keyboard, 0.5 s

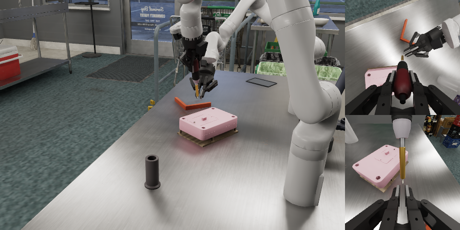R 121 475 1366, -27 55 -79, -95 0 33, 10. L 87 324 1261, 12 90 42, 74 -36 57, 29. Camera 579, 0 39 92, 100 0 0

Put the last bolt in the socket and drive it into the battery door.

R> d8 r19 w26 L> d41 r9 s40 k14 j4 x29
